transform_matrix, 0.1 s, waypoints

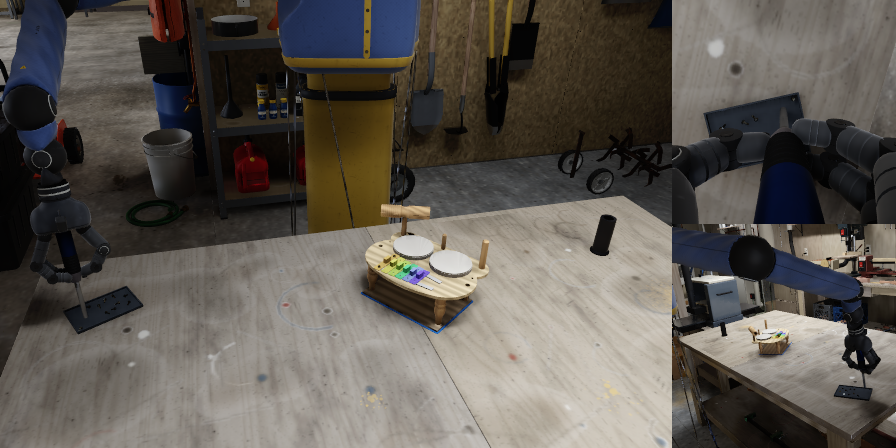R 811 -577 111, 20 9 -98, 45 -89 1, 13, tips 0 -21 158, 15 15 159, -15 15 159. Base. Camera 1749 15 793, -87 -3 -50, -3 100 0
matrix: 0.870 0.450 0.203 0.811 0.442 -0.893 0.088 -0.577 0.221 0.013 -0.975 0.111; gripper: 0.013; thumb: 0.000 -0.021 0.158; index: 0.015 0.015 0.159; middle: -0.015 0.015 0.159
base: 0.000 0.000 0.000

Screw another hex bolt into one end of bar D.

matrix: 0.878 0.372 0.301 0.801 0.354 -0.928 0.115 -0.576 0.322 0.005 -0.947 0.109; gripper: 0.001; thumb: 0.000 -0.005 0.149; index: 0.015 -0.001 0.149; middle: -0.015 0.004 0.155
base: 0.000 0.000 -0.001
